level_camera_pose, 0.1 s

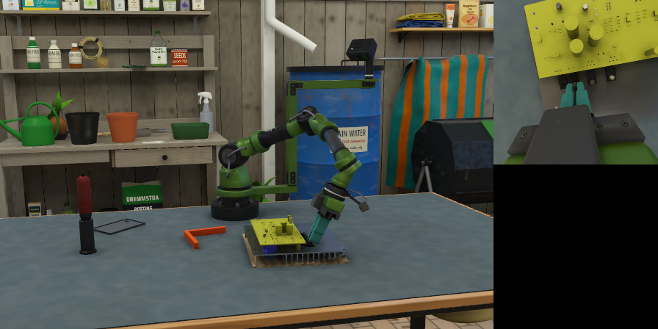R 180 459 1456, -41 91 -4, -10 0 100, 8. Camera 510, 0 17 99, 100 1 0
R545615614459591496490500600008

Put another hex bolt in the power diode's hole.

R545615614458591496490500600000
